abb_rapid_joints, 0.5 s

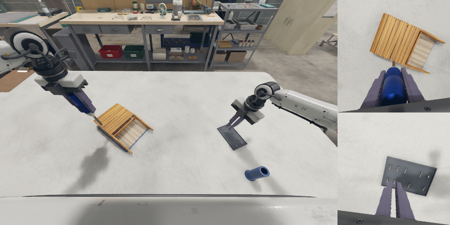R joints 61 58 -76 86 -98 76 89, 474 -343 66, -1 12 -99, -89 -45 -4, 9. L joints 84 64 -79 100 -91 96 31, 457 354 235, 0 -1 -100, -7 -100 1, 37. Torso joints 409. Base. Head 0 52. Camera 146 1 610, 62 0 -79, 0 -100 0
T_ROB_R: MoveAbsJ [60.5,58.3,-75.6,86.4,-97.8,75.7,89.2], vmax, fine, tool0;
T_ROB_R: g_MoveTo 9.3;
T_ROB_L: MoveAbsJ [84.4,64.3,-79.0,99.9,-90.9,96.1,31.2], vmax, fine, tool0;
T_ROB_L: g_MoveTo 36.6;
Set_torso [408.6];
Set_base [0.0,0.0,0.0];
Set_head [0.1,52.0];

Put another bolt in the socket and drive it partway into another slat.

T_ROB_R: MoveAbsJ [59.1,55.4,-77.1,82.2,-102.3,74.6,97.6], vmax, fine, tool0;
T_ROB_R: g_MoveTo 9.7;
T_ROB_L: MoveAbsJ [82.8,65.8,-79.2,97.3,-92.4,94.2,30.6], vmax, fine, tool0;
T_ROB_L: g_MoveTo 0.1;
Set_base [-0.1,0.0,0.0];
Set_head [0.2,52.1];
